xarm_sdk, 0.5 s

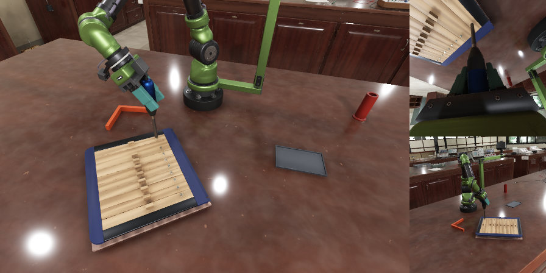R 315 -47 173, -9 57 -82, -99 -14 1, 40. Camera 785 231 508, -72 -20 -66, -29 96 2
arm.set_servo_cartesian([314.7, -46.8, 173.0, 179.6, 35.2, -82.1])
arm.set_gripper_position(361)

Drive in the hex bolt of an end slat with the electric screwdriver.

arm.set_servo_cartesian([314.1, -46.1, 170.3, 179.7, 35.4, -82.1])
arm.set_gripper_position(271)
